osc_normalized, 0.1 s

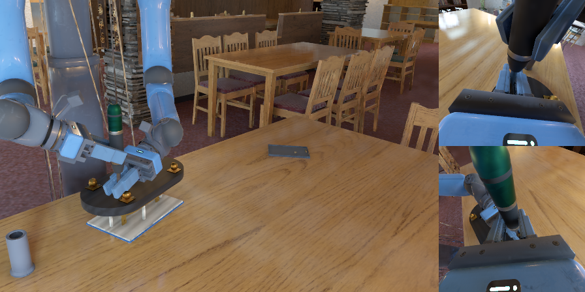R 524 -110 221, 11 88 -47, 99 -14 -4, 29. L 530 -126 139, 41 -86 -31, -90 -44 3, 14. Base. Camera 1292 -403 573, -74 55 -38, 58 81 3

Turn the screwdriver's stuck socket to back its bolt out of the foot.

[0.009, 0.018, -0.001, -0.036, 0.004, -0.001, 1.00, 0.004, 0.002, -0.002, -0.018, 0.004, 0.025, 1.00, 0.000, 0.000, 0.000]
